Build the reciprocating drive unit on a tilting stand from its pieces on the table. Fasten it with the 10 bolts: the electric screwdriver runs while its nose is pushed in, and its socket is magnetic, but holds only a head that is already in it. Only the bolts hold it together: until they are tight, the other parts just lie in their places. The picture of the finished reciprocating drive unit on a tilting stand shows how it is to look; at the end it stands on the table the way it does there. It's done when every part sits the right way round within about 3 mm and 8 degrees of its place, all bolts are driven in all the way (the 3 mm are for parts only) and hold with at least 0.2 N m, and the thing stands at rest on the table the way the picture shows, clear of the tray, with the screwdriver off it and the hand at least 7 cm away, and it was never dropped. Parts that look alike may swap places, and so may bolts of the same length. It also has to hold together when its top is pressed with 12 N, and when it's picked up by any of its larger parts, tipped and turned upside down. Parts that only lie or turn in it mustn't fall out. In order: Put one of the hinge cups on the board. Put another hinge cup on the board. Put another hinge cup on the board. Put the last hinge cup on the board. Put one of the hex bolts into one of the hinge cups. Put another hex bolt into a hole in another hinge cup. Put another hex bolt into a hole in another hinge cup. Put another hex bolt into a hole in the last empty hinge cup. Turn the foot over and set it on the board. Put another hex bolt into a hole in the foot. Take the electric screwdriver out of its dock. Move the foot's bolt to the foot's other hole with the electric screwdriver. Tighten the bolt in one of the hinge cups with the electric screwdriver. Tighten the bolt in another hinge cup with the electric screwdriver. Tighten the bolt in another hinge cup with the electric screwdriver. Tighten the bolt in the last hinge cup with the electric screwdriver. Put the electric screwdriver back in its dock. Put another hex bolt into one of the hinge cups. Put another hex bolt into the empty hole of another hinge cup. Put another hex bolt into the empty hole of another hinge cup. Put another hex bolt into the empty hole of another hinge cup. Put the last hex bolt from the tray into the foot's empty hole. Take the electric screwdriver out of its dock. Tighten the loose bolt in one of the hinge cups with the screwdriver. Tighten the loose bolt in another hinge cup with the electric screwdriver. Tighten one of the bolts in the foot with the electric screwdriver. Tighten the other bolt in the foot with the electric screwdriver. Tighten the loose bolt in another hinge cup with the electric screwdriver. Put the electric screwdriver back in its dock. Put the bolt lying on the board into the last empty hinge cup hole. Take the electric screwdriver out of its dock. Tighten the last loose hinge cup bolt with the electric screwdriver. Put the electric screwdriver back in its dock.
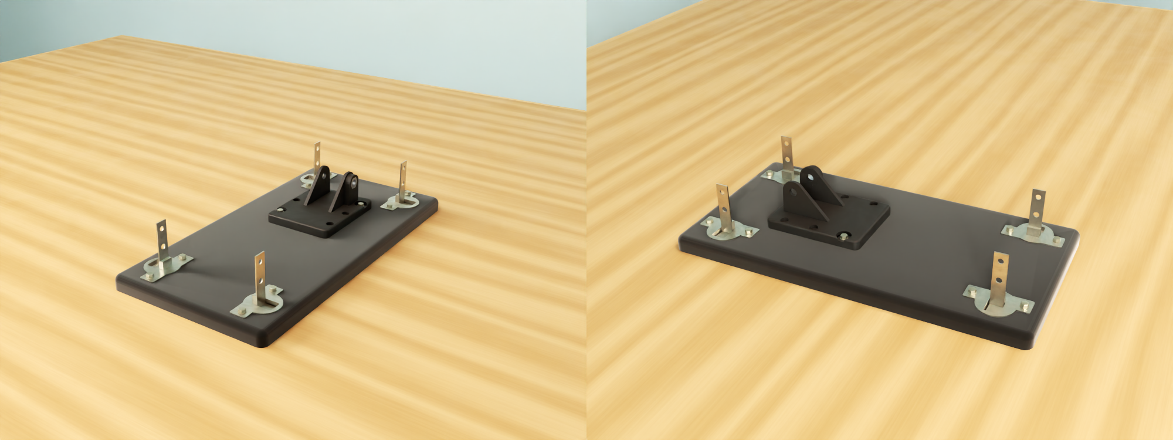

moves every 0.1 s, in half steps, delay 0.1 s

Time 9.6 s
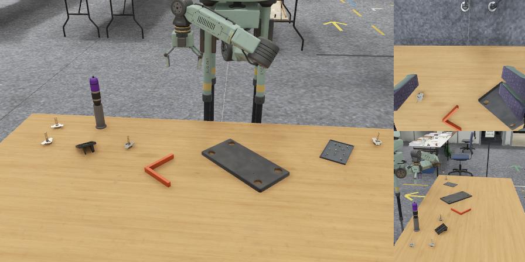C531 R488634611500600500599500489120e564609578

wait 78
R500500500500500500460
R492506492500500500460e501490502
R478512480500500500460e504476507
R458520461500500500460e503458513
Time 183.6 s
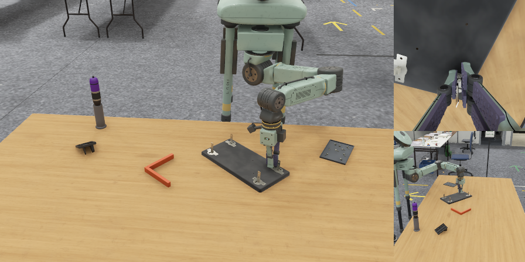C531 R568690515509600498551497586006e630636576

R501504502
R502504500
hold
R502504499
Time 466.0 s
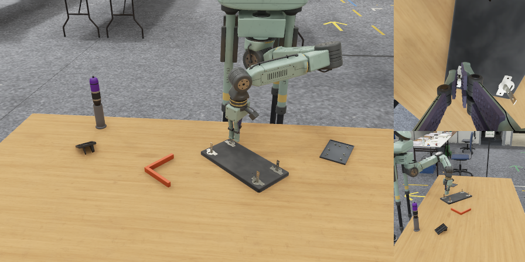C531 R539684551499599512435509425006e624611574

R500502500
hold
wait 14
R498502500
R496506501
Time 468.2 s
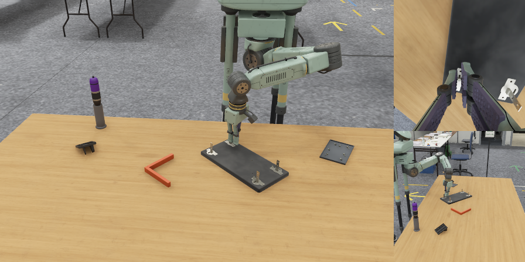C531 R538687552499599512434509425006e623612573

R502508499
R500506498
R498506500
hold
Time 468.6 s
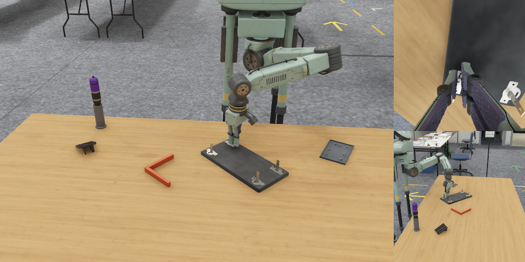C531 R539688552499599512434509425006e623613573

R500504500
hold
R500500500
hold
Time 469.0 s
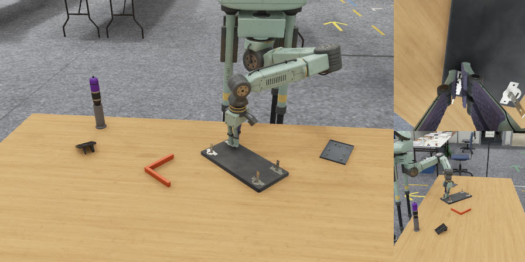C531 R538689552499599512434509425006e623613573

hold
hold
hold
hold
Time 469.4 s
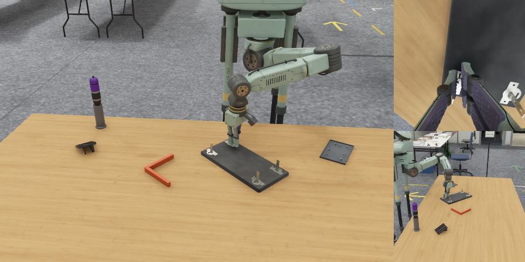C531 R538689552499599512434509425006e623613573

hold
hold
hold
hold
hold
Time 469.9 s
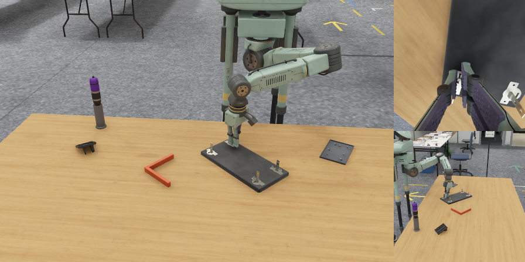C531 R538689552499599512434509425006e623613573

hold
hold
hold
hold
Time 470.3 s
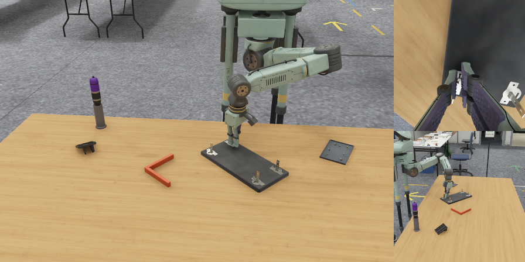C531 R538689552499599512434509425006e623613573

hold
hold
hold
R500502498
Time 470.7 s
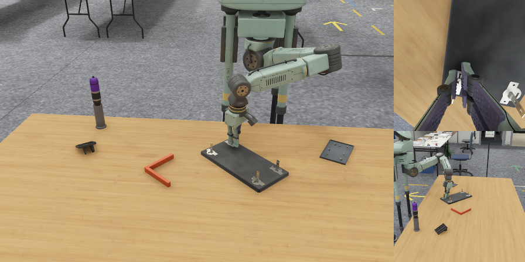C531 R538689552499599512434509425006e623613573

hold
R502504499
R502504499
hold
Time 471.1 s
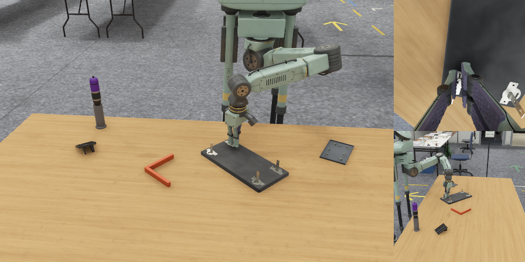C531 R538689552499599512434508425006e624613573

R503504497
hold
R500502498
hold
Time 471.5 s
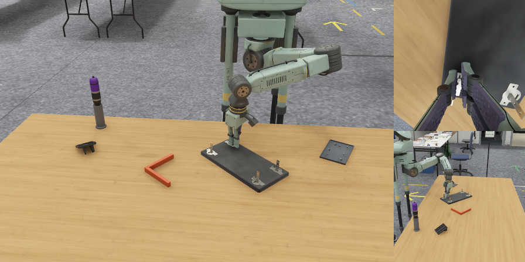C531 R539689551499599512434509425006e624614573

R498500500
hold
R500502502
R501504502
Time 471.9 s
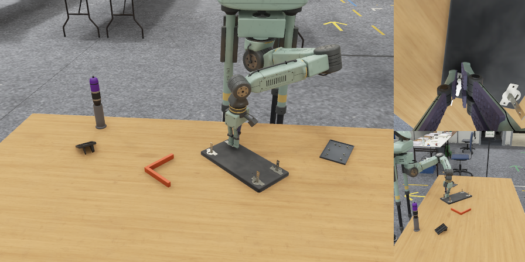C531 R538689551499599512434509425006e623614573

hold
R502502500
R502502499
R500504498
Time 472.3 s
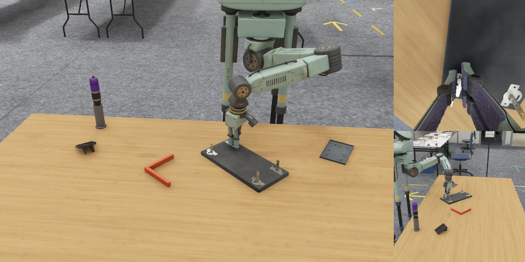C531 R539690551499599512434508425006e624614573

R500504500
R498504500
R500506500
R500506500
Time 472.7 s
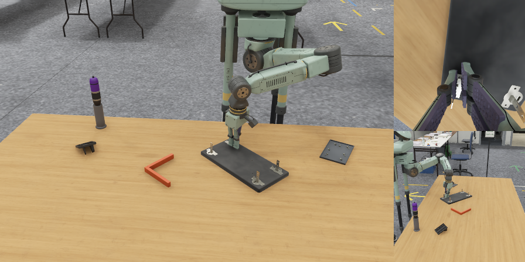C531 R539691551500599512434509425006e624614572

hold
hold
hold
R500504500
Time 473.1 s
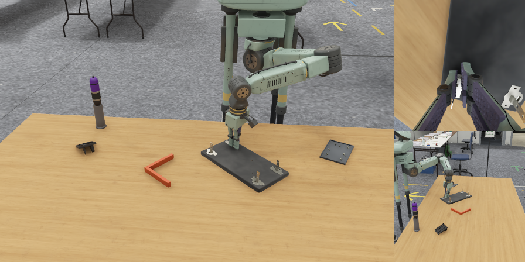C531 R539691551499599512434509425006e624614572

hold
hold
hold
hold
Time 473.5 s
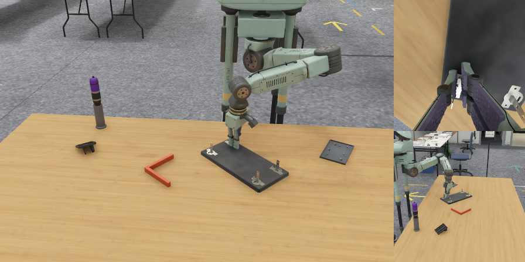C531 R539691551499599512434509425006e624614573

hold
hold
Re500780482
hold
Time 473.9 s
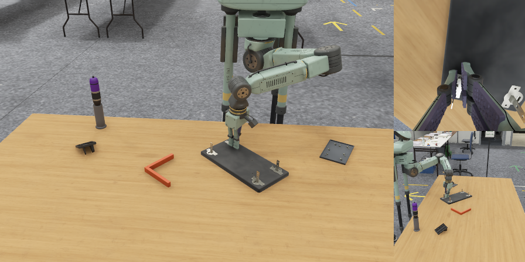C531 R539691551500599511433509426006e624621571

hold
hold
hold
hold
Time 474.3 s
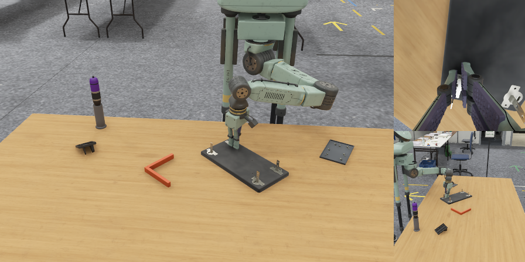C531 R539691551499599512434508425006e624649570

hold
R500502500
hold
hold
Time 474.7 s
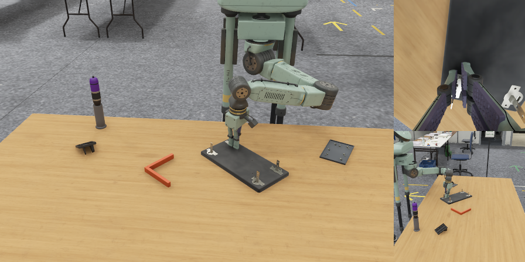C531 R539691551499599512434508425006e624649570

hold
hold
hold
hold
